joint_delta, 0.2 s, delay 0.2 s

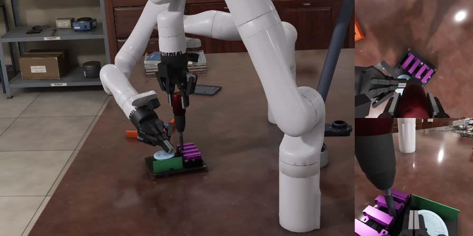R joints -12 80 -55 80 -1 63 114, 411 14 825, -61 64 -47, 73 69 1, 0. L joints 28 26 -24 95 9 61 -111, 368 12 968, -3 -3 -100, -84 54 1, 37. Camera 175 1571 1524, 12 -92 -36, -99 -10 -7

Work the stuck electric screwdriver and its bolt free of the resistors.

R506506515504513480499500 L497491497484494520505490
